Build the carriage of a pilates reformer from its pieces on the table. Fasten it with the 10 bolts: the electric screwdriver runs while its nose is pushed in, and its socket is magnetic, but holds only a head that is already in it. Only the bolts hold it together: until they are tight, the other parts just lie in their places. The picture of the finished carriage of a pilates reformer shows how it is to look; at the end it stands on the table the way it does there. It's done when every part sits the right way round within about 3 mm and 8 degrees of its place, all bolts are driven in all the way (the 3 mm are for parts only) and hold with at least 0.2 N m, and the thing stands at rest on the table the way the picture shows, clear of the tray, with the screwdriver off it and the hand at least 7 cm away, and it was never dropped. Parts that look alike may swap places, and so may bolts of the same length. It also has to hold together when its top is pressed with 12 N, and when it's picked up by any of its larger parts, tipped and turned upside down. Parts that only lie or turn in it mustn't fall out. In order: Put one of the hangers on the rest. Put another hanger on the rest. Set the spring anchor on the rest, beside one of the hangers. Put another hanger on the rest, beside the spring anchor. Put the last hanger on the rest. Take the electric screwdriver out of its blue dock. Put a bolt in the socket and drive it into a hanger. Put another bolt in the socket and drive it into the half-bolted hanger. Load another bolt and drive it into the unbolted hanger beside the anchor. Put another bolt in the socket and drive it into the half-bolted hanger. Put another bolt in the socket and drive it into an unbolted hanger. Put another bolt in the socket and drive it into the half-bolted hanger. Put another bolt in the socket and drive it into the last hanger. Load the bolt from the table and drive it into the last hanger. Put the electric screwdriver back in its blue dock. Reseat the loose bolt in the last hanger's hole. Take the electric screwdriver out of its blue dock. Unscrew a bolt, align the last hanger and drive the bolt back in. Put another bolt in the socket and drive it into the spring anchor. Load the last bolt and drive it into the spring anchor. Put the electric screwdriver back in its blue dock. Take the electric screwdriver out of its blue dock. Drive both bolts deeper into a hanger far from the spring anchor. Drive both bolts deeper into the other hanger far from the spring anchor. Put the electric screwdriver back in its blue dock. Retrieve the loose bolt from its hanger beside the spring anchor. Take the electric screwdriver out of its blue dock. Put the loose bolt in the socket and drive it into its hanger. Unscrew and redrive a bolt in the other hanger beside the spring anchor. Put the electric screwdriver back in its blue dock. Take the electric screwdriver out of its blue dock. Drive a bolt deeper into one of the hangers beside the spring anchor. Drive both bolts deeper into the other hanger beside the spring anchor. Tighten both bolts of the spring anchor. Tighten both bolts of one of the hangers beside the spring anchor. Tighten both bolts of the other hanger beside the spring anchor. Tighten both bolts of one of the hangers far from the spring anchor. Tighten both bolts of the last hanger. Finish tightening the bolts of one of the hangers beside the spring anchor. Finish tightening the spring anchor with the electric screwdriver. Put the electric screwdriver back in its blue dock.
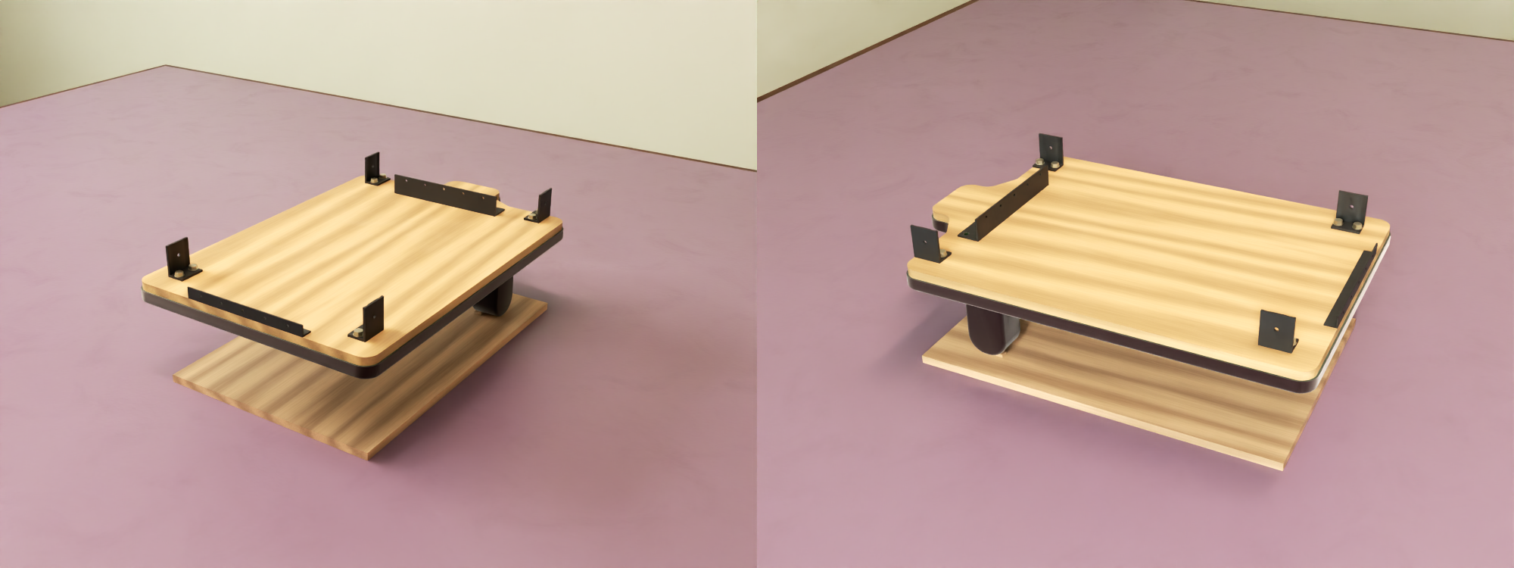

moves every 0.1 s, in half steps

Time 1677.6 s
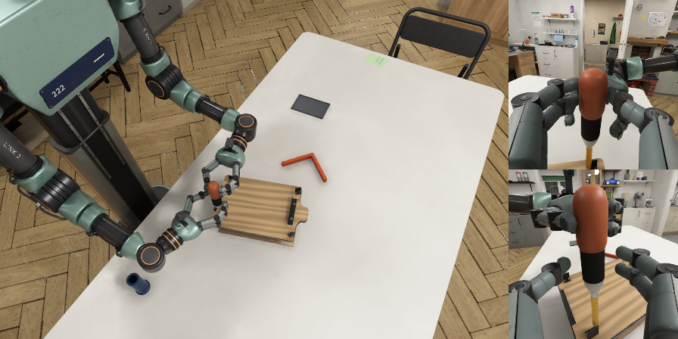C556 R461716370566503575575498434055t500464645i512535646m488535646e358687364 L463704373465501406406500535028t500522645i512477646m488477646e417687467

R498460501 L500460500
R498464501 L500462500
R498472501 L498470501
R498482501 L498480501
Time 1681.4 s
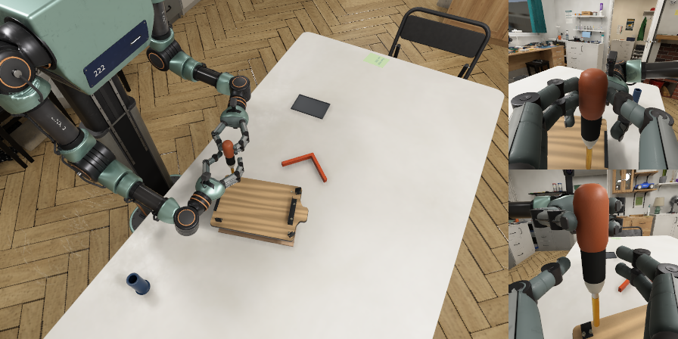C556 R470713404546498589589500454055t500463645i512535646m488535646e378688388 L471700406489506401401500511028t500522645i512477646m488477646e410687504

R490508510 L488510511
R494504502 L495504504
hold
hold
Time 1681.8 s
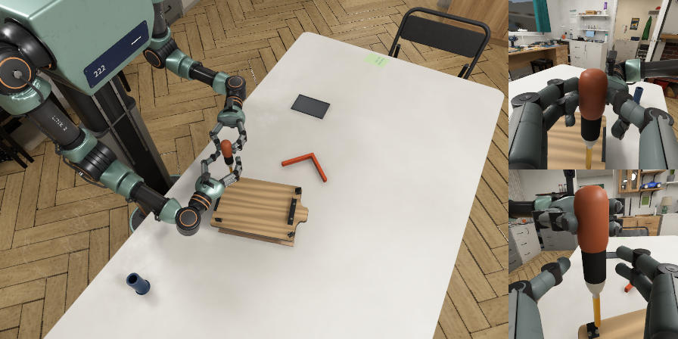C556 R469714405543497590590501457055t500463645i512535646m488535646e378687388 L470702408491506401400500509028t500522645i512477646m488477646e408686505

hold
R498498501
hold
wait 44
Rt500501500i500499500
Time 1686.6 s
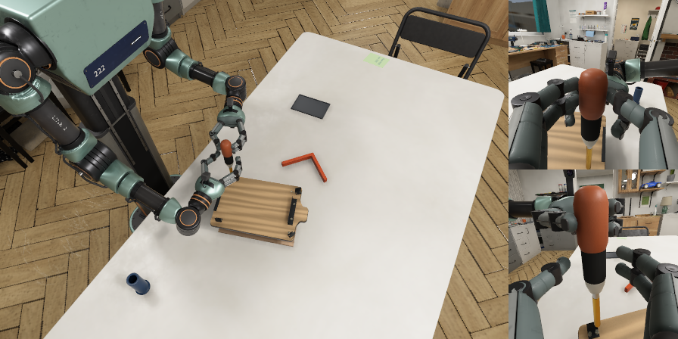C556 R469714405543497590590501457055t500463645i512535646m488535646e378687388 L470702408491506401400500509028t500522645i512477646m488477646e408686505

R498502501t500505500i500495500m500495500 L498504501
R496510501 L496510501
R496518501t500505500 L496516501
R497520502t500504500i500497500m500497500 L496518501
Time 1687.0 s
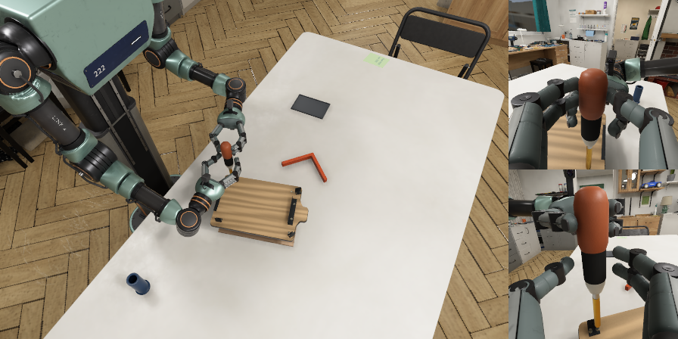C556 R469717405543497590590501457046t500468645i512531646m488531646e379687387 L470705408491506401400500509028t500522645i512477646m488477646e408686505

R498516501t500510498i500492499m500492499 L497514502
Rt500515496i500488498m500488498
R498500501500498500500t500498500i500501500m500501500
Ri500505501m500505501
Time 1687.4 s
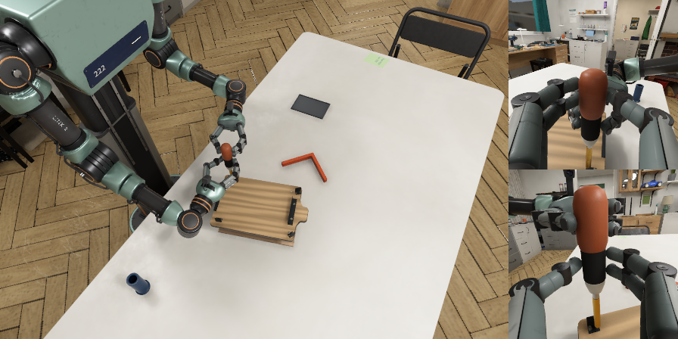C556 R469719405543497590590501457033t500475644i512525646m488525646e380687387 L470706408491506401400500509028t500522645i512477646m488477646e408686505

Rt500489502
Rt500496502
Rt500499501
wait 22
Li500527489
hold
hold
hold
hold
hold
hold
hold
hold
hold
hold
hold
hold
hold
hold
hold
hold
hold
hold
hold
hold
hold
L498498501
R498500501 L500500503
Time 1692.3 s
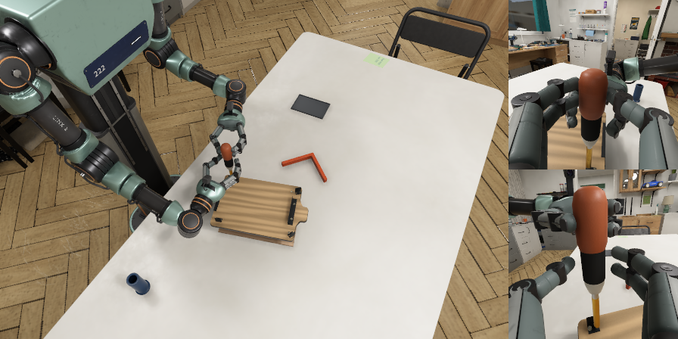C556 R469719405543497590591501457044t500469646i512529647m488530646e380687387 L470706408491506401400500509028t500522645i512477646m488477646e408686505

R498502501497502500500
R500502503 L501500502t500469485
L500500500
R497500502 L498502501
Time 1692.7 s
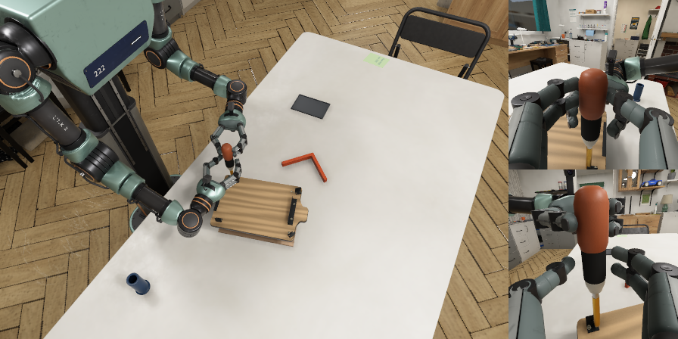C556 R469719406543498590590500457044t500469646i512529647m488530646e380687387 L470707408491506401400500509028t500522645i512477646m488477646e408686505

R496502501 L497502500
R496504501 L498502501
R498504501t500506500i500495500m500495500 L498502501
R498502501 L498504501
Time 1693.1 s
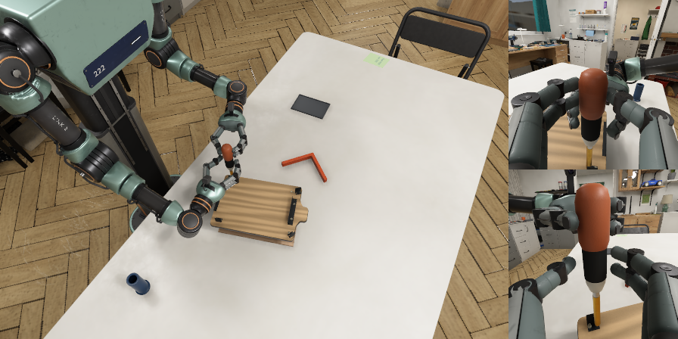C556 R469720406543498590590500457039t500471646i512528647m488528646e380687387 L470707408491506401400500509028t500522645i512477646m488477646e409686505

Rt500506500i500495500
R498500501t500506500i500495500m500495500
Rt500506500i500495500m500495500 Lm500528488
Rt500506500i500498500m500495500
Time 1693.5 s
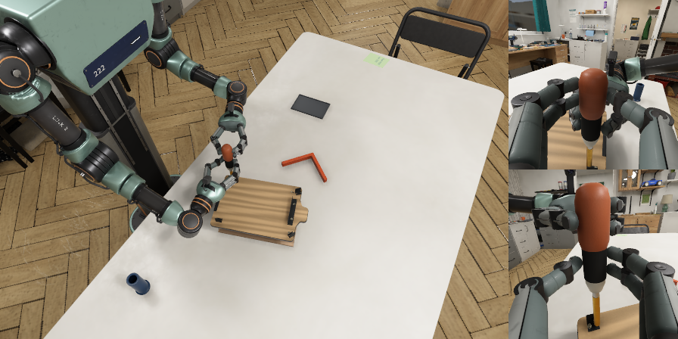C556 R469721406543498590590500457027t500479646i512523647m488523647e380687387 L470708408491506401400500509028t500522645i512477646m488478646e409687505

Rt500506500i500501500m500501500
Rt500506498i500495499m500495499
Rt500519492i500484495m500485495
Rt500529484i500474490m500474490
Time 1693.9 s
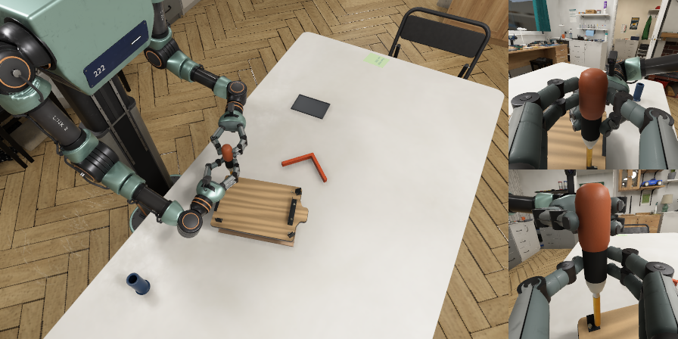C556 R469721406543498590590500457024t500482645i512522647m488522647e380687387 L470708408491506401400500509028t500522645i512477646m488478646e409687505

Rt500532481i500472488m500472488
Rt500532481i500471488m500472488
hold
Rt500531482 L497500502
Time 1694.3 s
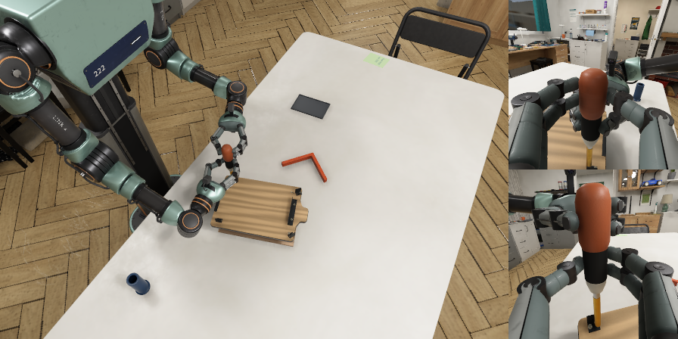C556 R469721406543498590590500457022t500483645i512522646m488522646e380687387 L470708408491506401400500509028t500522645i512477646m488478646e409687505

hold
hold
hold
hold
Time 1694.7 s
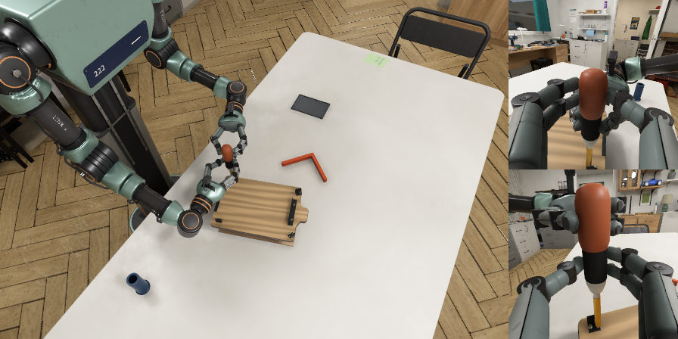C556 R469721406543498590590500457022t500482645i512522646m488522646e380687387 L470708408491506401400500509028t500522645i512477646m488477646e408687505

hold
hold
hold
hold
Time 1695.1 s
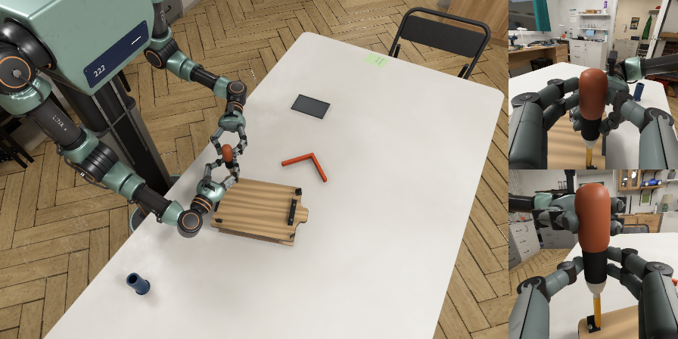C556 R469721406543498590590500457022t500482645i512522646m488522646e380687387 L470708408491506401400500509028t500522645i512477646m488477646e408687505

Ri500472488
hold
hold
hold
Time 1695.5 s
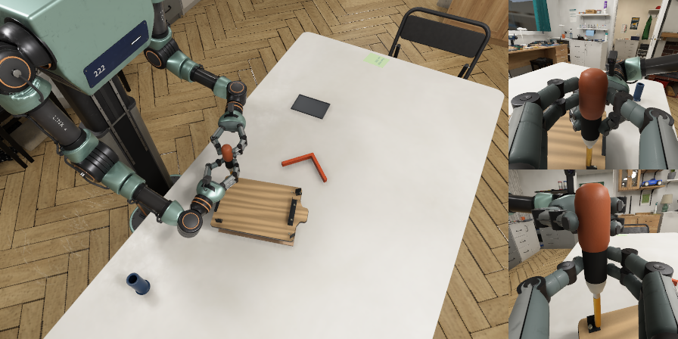C556 R469721406543498590590500457022t500482645i512522646m488522646e380687387 L470708408491506401400500509028t500522645i512477646m488477646e408687505

hold
hold
hold
hold
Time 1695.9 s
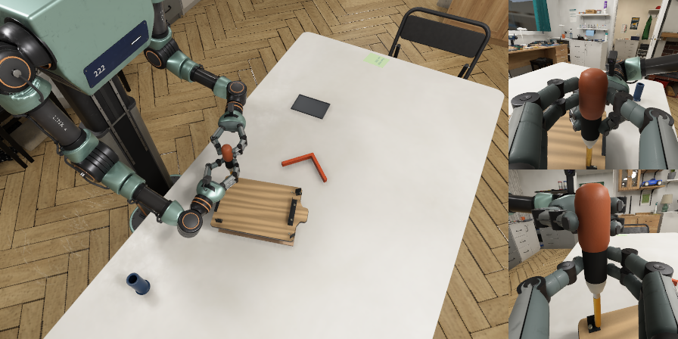C556 R469721406543498590590500457022t500482645i512522646m488522646e380687387 L470708408491506401400500509028t500522645i512477646m488477646e408687505

Rm500472488
hold
hold
hold
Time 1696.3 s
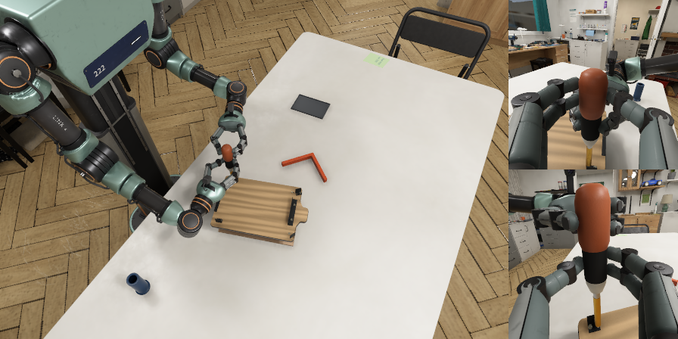C556 R469721406543498590590500457022t500482645i512522646m488522646e380687387 L470708408491506401400500509028t500522645i512477646m488477646e408687505

hold
hold
Rt500531483
hold
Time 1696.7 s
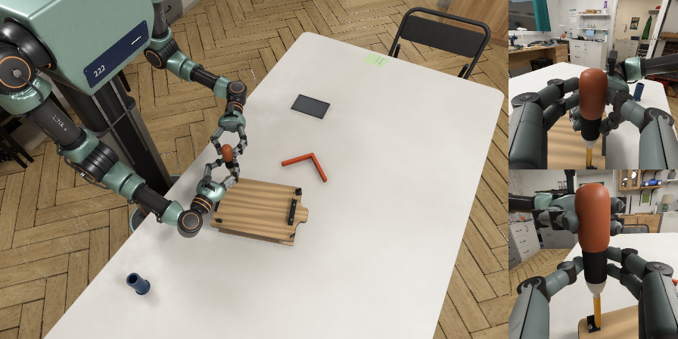C556 R469721406543498590590500457022t500482645i512522646m488522646e380687387 L470708408491506401400500509028t500522645i512477646m488477646e408687505

hold
hold
hold
hold
